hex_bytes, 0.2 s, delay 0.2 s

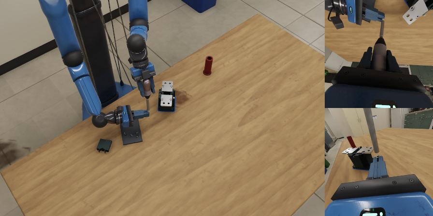R -85 1265 875, 96 12 24, 24 0 -97, 3. L -72 1091 870, 18 88 -43, 91 1 40, 39. Base. Camera 1359, -1 81 58, 100 1 0

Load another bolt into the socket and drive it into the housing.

800800800800800800FFF80F805821800800800FD6800800800
